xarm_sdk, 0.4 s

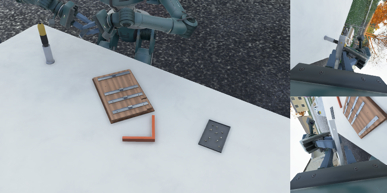R 429 0 1037, 0 90 -44, -1 -44 -90, 36. L 458 11 1037, 0 -90 -43, 1 -43 90, 18. Base. Camera 1463 584 1692, -70 -21 -68, -29 96 1
right.set_servo_cartesian([429.4, -0.4, 1036.8, -115.9, 0.6, 0.0])
right.set_gripper_position(275)
left.set_servo_cartesian([457.8, 11.2, 1037.3, 115.6, 0.5, 0.3])
left.set_gripper_position(141)
base.move(0.0, 0.0, 0.0)

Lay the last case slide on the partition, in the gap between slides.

right.set_servo_cartesian([428.9, -23.8, 1048.1, -115.9, 0.6, 0.0])
left.set_servo_cartesian([457.7, 11.3, 1037.4, 115.6, 0.5, 0.2])
left.set_gripper_position(98)
